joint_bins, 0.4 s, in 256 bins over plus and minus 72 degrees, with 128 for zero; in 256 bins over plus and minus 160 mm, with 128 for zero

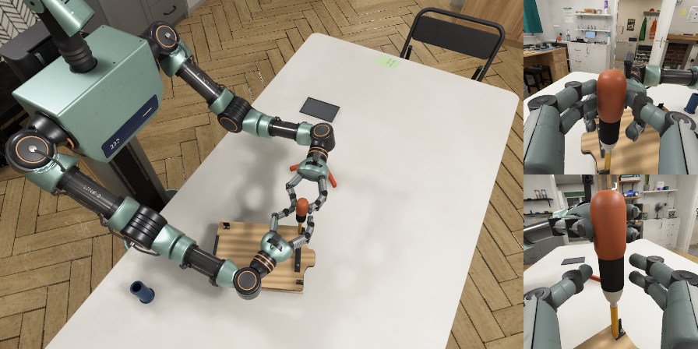R joints 44 -4 43 89 -80 -2, 660 40 209, 12 99 2, 99 -12 -2, 43, tips 0 -30 145, 12 29 146, -12 30 146. L joints 39 5 63 90 -81 13, 661 52 259, 20 -98 -4, -98 -21 0, 27, tips 0 23 144, 12 -21 146, -12 -21 146. Torso joints 671. Base. Camera 831 -374 1088, -32 46 -83, 86 51 -5

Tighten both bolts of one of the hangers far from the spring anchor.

126 128 133 127 129 130 88 128 128 128 128 128 128 128 128 128 129 128 128 128 127 128 25 128 128 128 128 128 128 128 128 128 128 128 128 128
